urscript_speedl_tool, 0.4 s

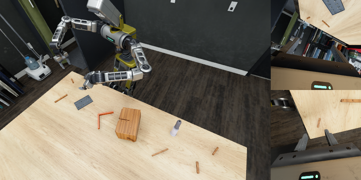R -670 789 941, 0 100 0, -53 0 -85, 59. L -386 683 634, -73 55 40, -35 19 -92, 110. Base. Camera 1000, -3 78 62, 100 3 0

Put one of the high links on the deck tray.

speedl(in_tool([-0.075, 0.032, 0.210, 0.00, 0.01, 0.84]), a=5) # right
rq_move(121) # right
speedl(in_tool([0.000, 0.000, 0.000, 0.00, 0.00, 0.00]), a=5) # left
rq_move(0) # left
set_base([0.000, 0.000, 0.000])
